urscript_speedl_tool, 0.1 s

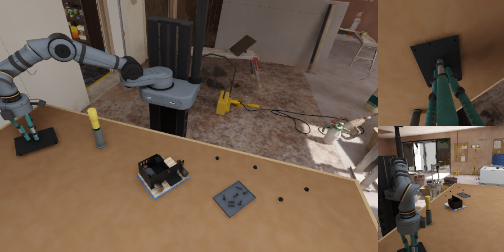R -667 665 681, 0 100 0, -92 0 39, 25. Base. Camera 704, 5 63 78, 100 -8 0

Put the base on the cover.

speedl(in_tool([0.003, -0.001, 0.028, 0.00, 0.00, 0.00]), a=5)
rq_move(204)
set_base([0.000, 0.000, 0.00])
